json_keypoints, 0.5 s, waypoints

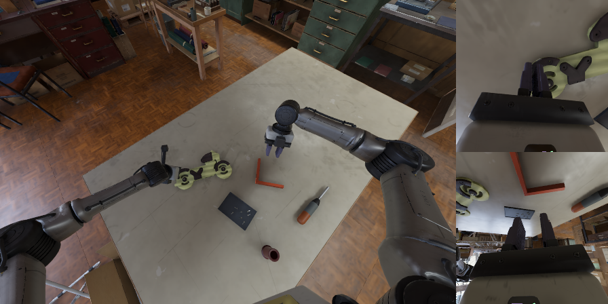R 458 -276 174, -36 23 -91, -44 -90 -5, 30. L 544 153 48, 38 -18 -91, -40 -91 1, 6. Base. Head -16 62. Camera 222 -18 733, 45 -13 -88, -27 -96 0
{"right": {"points": [501.4, -303.4, 282.6, 469.4, -254.2, 175.1, 447.4, -298.6, 172.7]}, "left": {"points": [497.7, 174.0, 157.3, 538.4, 141.0, 48.5, 548.9, 164.8, 48.4]}, "base": [0.0, 0.0, 0.000], "head": [-0.275, 1.082]}

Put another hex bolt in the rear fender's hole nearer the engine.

{"right": {"points": [420.9, -218.9, 241.1, 402.5, -169.3, 130.5, 403.3, -217.8, 119.8]}, "left": {"points": [497.2, 174.0, 156.1, 539.3, 143.7, 47.4, 547.4, 162.1, 47.3]}, "base": [0.1, 0.0, 0.000]}
